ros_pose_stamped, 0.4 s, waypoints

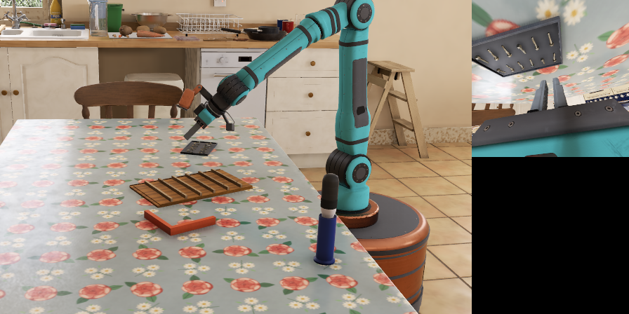R 672 -228 819, 39 -54 -75, 81 59 0, 12. Base. Camera 1954 1412 1395, -65 -70 -30, -74 67 3
pose: {position: {x: 0.6718, y: -0.2277, z: 0.8192}, orientation: {x: 0.422, y: 0.834, z: -0.161, w: 0.318}}
gripper: {position: 0.0119}
base: {forward: 0.0000, left: 0.0000, turn_left: 0.000}

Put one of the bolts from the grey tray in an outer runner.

pose: {position: {x: 0.6613, y: -0.2220, z: 0.7771}, orientation: {x: 0.426, y: 0.828, z: -0.167, w: 0.323}}
base: {forward: -0.0001, left: -0.0001, turn_left: 0.000}
